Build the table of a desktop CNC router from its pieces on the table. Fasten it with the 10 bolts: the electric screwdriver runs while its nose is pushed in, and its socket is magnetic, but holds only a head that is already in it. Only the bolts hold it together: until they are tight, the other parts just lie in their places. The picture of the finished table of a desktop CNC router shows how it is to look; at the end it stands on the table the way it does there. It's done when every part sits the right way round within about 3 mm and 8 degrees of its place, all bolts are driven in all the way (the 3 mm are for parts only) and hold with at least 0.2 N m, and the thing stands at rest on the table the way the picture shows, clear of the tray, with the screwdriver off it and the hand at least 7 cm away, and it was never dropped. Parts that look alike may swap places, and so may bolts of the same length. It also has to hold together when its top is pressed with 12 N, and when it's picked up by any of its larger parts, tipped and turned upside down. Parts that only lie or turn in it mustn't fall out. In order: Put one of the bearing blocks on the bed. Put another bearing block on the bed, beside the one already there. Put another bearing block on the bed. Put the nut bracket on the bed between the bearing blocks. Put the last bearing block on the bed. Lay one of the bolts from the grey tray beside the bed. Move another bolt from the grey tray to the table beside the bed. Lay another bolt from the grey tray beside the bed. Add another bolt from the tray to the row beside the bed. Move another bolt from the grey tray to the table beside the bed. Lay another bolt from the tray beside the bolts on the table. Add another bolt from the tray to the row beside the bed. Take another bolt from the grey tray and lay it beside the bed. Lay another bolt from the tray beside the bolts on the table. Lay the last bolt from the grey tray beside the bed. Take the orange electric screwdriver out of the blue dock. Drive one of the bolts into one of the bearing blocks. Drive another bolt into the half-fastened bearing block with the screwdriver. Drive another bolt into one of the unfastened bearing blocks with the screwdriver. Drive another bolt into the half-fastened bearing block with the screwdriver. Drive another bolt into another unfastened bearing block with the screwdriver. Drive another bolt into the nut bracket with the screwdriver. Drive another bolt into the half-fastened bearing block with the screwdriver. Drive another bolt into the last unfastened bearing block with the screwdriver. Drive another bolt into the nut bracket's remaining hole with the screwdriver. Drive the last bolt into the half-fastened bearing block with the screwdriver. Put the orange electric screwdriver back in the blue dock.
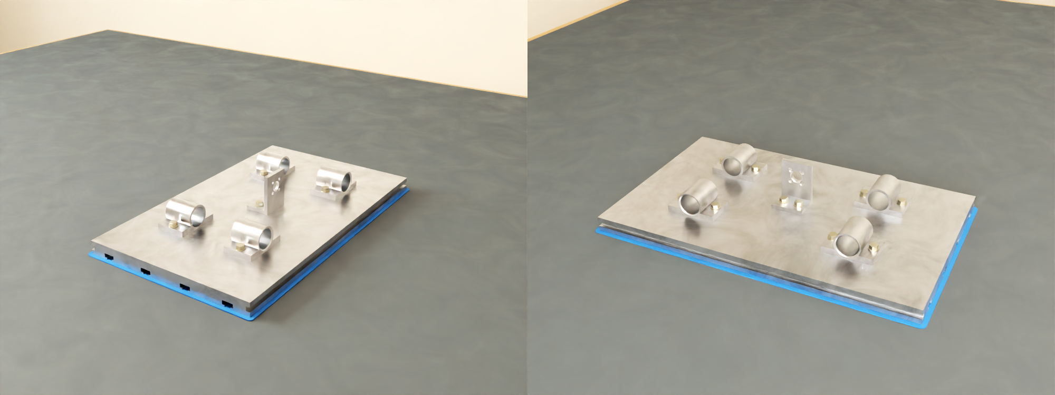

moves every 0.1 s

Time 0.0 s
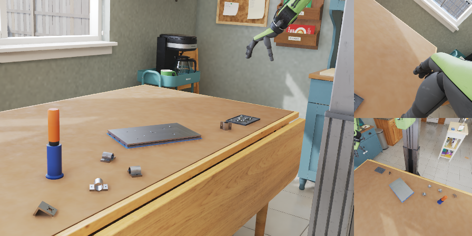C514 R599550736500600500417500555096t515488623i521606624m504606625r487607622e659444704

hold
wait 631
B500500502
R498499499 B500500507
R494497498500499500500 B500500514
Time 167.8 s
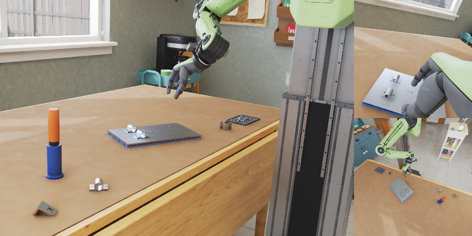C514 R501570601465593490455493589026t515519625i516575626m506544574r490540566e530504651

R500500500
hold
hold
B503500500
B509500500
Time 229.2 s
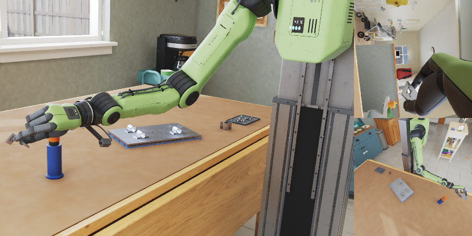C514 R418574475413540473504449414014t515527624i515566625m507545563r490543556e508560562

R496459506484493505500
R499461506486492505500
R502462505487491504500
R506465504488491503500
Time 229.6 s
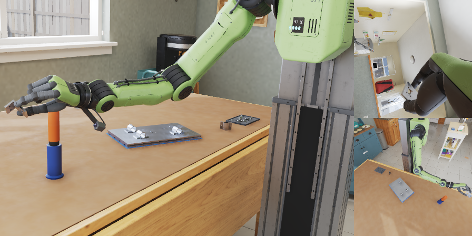C514 R418559477415529457515434426014t515527624i515566625m507545563r490543556e504556570

R508469503490491503500
R508474503492492503500
R508477502493492502500
R508482502494493501500
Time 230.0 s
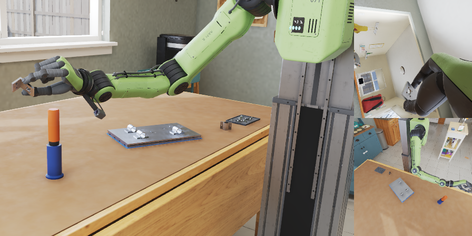C514 R422547478420520443526426438014t515527624i515566625m507545563r490543556e501553576

R507485501495494501500
R504491501
hold
hold
R500500499
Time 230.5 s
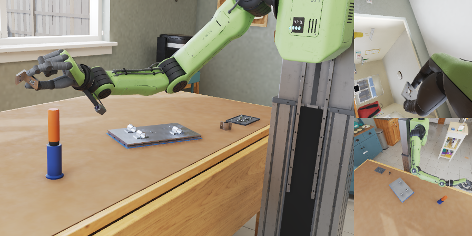C514 R424542478423517438530424442014t515527624i515566625m507545563r490543556e500552577

hold
B499500500
B491500500
B477500500
B462500500
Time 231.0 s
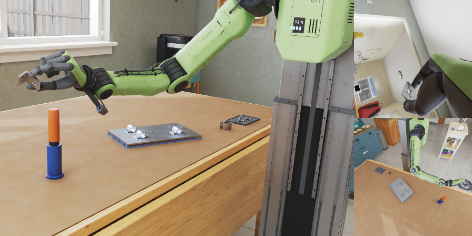C514 R426543480423517438529424442014t515527624i515566625m507545563r490543556e502552581

B451500500
B444500500
B441500500
B444500500
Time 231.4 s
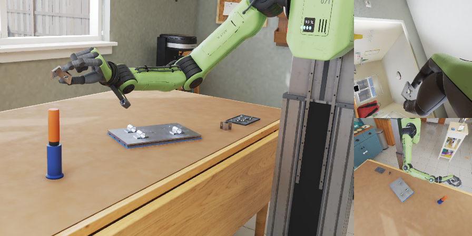C514 R439542501423517438529424443014t515527624i515566625m507545563r490543556e515552600

B452500500
B463500500
B476500500
hold
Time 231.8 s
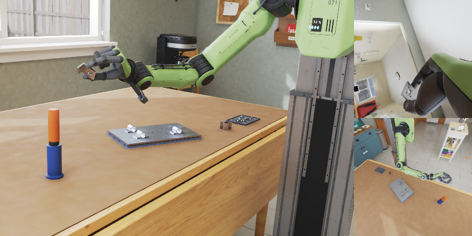C514 R448542515423517438530424443014t515527624i515566625m507545563r490543556e524552614

hold
hold
hold
hold
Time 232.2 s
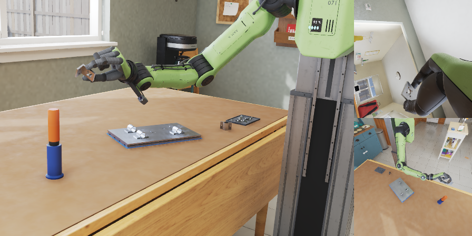C514 R448543514423517438529424442014t515527624i515566625m507545563r490543556e524552614

hold
hold
hold
hold
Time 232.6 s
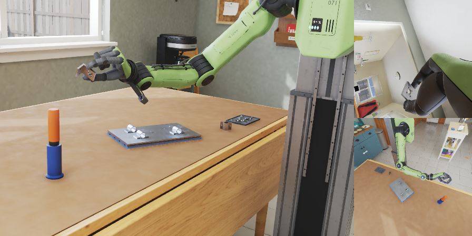C514 R448543515423517438529424442014t515527624i515566625m507545563r490543556e524552614

hold
hold
hold
hold
R501503501500500499500
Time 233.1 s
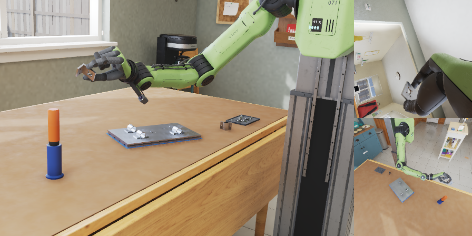C514 R448543515423517438529424443014t515527624i515566625m507545563r490543556e524552614

R502511505500499497500
R503519509500498494500
R503524513500497492500
R505527517501496490500
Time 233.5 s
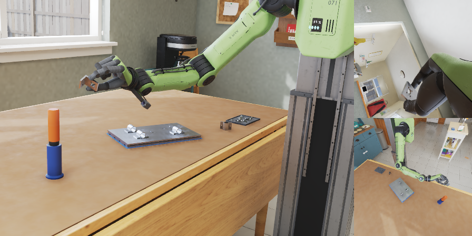C514 R449551519428525435524421443014t515527624i515566625m507545563r490543556e525552617

R506530521501495488500
R507533525500495486500
R509535529501494485500
R511534532501494484500
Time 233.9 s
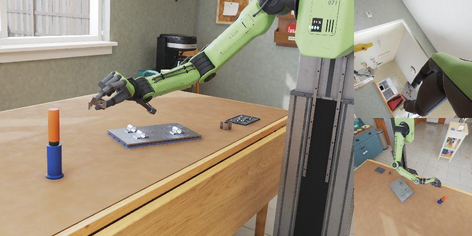C514 R453566530440540431512419443014t515527624i515566625m507545563r490543556e527551626

R513532534501493484500
R513528535501493484500
R513524535501493483500
R513520535502493483500
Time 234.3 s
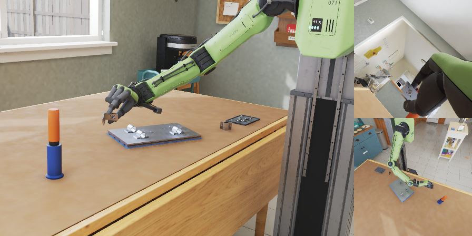C514 R458579545459554427498419441014t515527624i515566625m507545563r490543556e527546637

R513517534502494483500
R513514533502494483500
R513511532502494484500
R513509530503494484500
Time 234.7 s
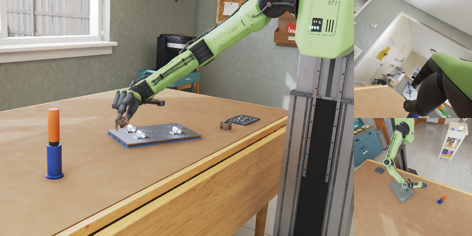C514 R464585558478564426485423438014t515527624i515566625m507545563r490543556e526539645

R513507529503495483500
R513504528503495483500
R512503529503495483500
R511502529504496483500
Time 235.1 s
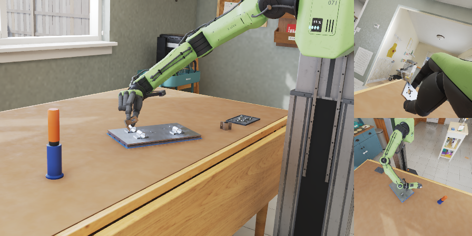C514 R470588572503571430470433432014t515527624i515566625m507545563r490543556e525531651

R511502528504496483500
R511502528504497483500
R511502527504498483500
R511502527505499483500
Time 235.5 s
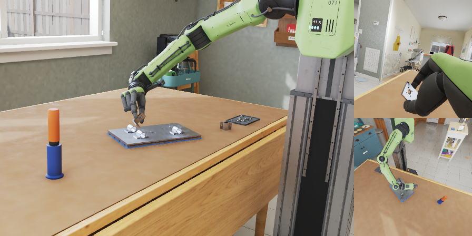C514 R475589584524572435458448426014t515527624i515566625m507545563r490543556e523524654

R510503528505500483500
R509503529505501483500
R508504530505503483500
R507506532505505484500
